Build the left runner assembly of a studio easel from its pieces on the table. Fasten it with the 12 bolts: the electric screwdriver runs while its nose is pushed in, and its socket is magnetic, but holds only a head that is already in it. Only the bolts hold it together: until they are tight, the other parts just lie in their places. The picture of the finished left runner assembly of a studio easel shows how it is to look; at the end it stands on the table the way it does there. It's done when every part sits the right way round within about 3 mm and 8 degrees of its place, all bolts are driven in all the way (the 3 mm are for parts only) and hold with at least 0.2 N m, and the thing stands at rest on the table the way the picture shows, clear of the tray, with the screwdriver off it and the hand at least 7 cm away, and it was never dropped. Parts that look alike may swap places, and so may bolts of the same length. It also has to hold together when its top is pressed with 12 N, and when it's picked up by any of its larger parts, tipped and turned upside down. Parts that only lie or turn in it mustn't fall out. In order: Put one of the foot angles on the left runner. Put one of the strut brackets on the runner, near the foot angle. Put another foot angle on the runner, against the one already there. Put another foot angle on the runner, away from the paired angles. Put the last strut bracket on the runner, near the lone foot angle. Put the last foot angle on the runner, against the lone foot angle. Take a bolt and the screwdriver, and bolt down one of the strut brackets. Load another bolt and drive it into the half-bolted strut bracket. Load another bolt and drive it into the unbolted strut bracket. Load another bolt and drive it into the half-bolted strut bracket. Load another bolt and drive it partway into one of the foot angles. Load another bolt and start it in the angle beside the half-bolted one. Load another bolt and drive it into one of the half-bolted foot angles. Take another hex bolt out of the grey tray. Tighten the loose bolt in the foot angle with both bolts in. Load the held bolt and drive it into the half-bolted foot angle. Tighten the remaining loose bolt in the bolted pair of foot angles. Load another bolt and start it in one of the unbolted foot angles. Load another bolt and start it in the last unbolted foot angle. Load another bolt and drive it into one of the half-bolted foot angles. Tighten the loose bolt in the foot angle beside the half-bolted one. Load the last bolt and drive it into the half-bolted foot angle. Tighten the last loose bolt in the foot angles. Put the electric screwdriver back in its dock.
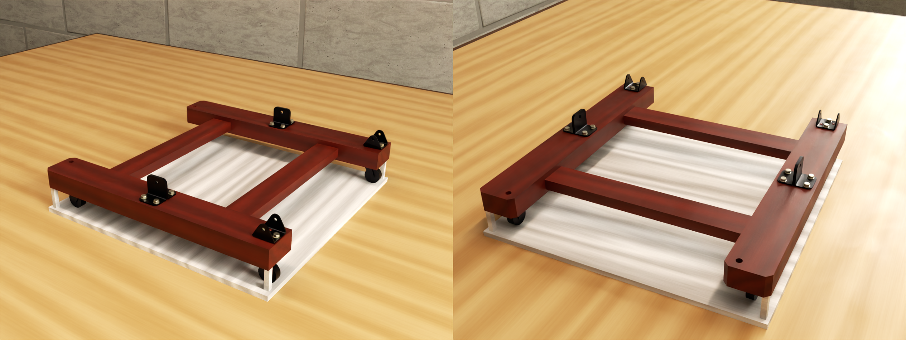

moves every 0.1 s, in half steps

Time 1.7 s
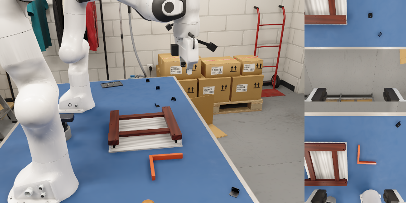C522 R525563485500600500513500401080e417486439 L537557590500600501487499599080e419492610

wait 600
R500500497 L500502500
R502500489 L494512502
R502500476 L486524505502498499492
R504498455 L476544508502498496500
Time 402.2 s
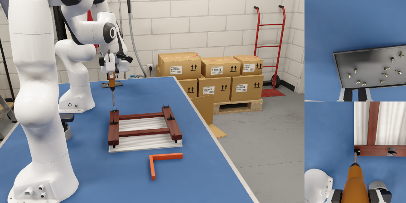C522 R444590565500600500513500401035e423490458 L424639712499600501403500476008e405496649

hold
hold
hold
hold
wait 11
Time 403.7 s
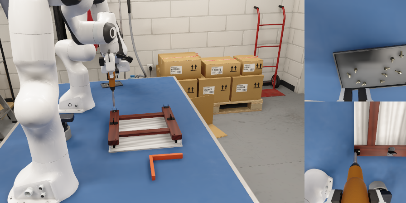C522 R444590565500600500513500401035e423490458 L424639712499600501403500476008e405496649

hold
hold
hold
hold
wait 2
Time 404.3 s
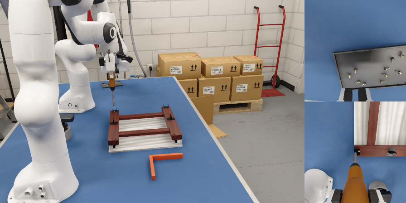C522 R444590565500600500513500401035e423490458 L424639712499600501403500476008e405496649

hold
hold
hold
hold
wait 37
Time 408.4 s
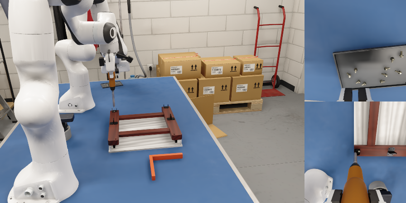C522 R444590565500600500513500401035e423490458 L424639712499600501403500476008e405496649

hold
hold
hold
hold
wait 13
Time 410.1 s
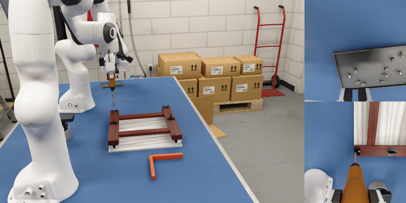C522 R444590565500600500513500401035e423490458 L424639712499600501403500476008e405496649

hold
hold
hold
hold
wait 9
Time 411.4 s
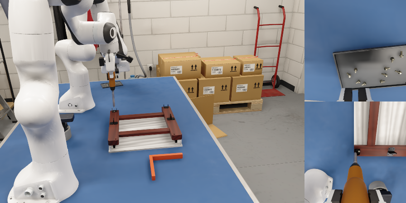C522 R444590565500600500513500401035e423490458 L424639712499600501403500476008e405496649

hold
hold
hold
hold
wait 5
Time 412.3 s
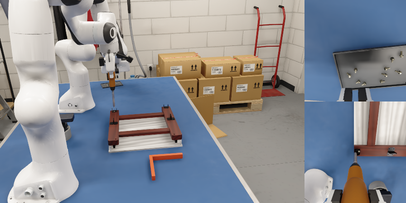C522 R444590565500600500513500401035e423490458 L424639712499600501403500476008e405496649

hold
hold
hold
hold
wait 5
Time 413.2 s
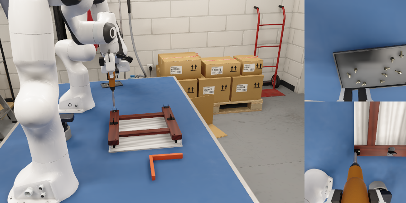C522 R444590565500600500513500401035e423490458 L424639712499600501403500476008e405496649

hold
hold
hold
hold
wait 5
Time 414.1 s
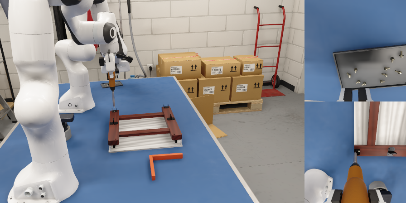C522 R444590565500600500513500401035e423490458 L424639712499600501403500476008e405496649

hold
hold
hold
hold
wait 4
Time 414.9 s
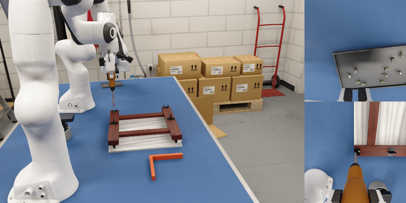C522 R444590565500600500513500401035e423490458 L424639712499600501403500476008e405496649

hold
hold
hold
hold
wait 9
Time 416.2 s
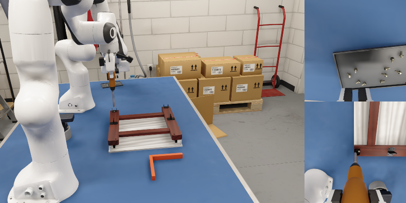C522 R444590565500600500513500401035e423490458 L424639712499600501403500476008e405496649

hold
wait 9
R500500500
R502506499 L500506500500502500500
R500512497501500502500 L500514497500504500500
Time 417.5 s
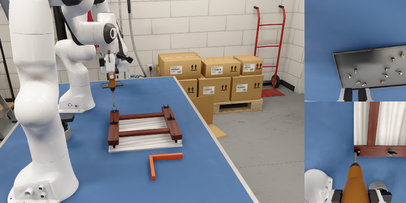C522 R444591564500600500513500401035e424490458 L424640712499600500403499477008e405496650

R502514499 L500524493499506498500
R502510499e518504501 L501530492500508500500
R500508500 L501532492500508500500
R498504501 L502530496500506500500
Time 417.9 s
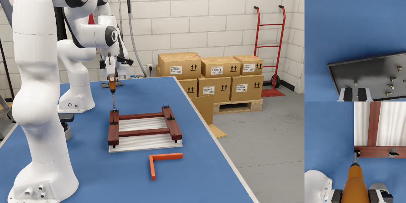C522 R444594564499600500513501401035e427490458 L425646711500600500402500482008e407499654

R498502501 L499522498
R501502502 L502512499
R501504502 L500506500
R500504500 L498508501
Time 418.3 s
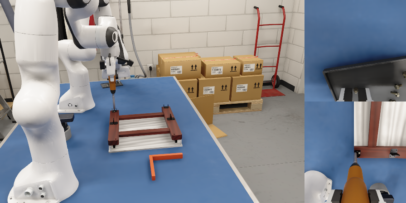C522 R444595564499600500513500401035e428491458 L425649710500600500401500483008e408501657

R499504498 L498508501
R498506497503500500500 L500504500
L500504500
R499502498
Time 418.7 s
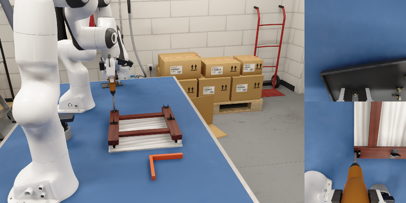C522 R444596564500600501513501401035e427491458 L425650711500600500402500483008e408502658

R500504500
hold
L499500498
L499500498500500500492
L500500500
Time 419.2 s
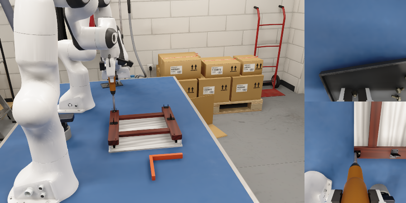C522 R444596564500600501513501401035e428491458 L424650710500600500401500483008e408502658

hold
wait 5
L500500497
L501500492
L502500489
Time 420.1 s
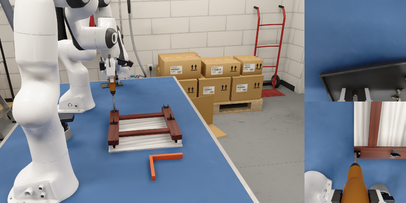C522 R444596564500600501513501401035e428491458 L425650710500600500402500483006e408502658

L503500490
L503500490
L503500490
L501500492
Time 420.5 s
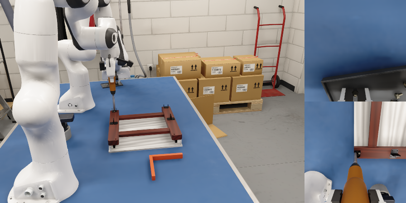C522 R444596564500600501513501401035e428491458 L425650708500600500401500483006e409502657

L500500493
hold
L502500499
L502500499500500500514
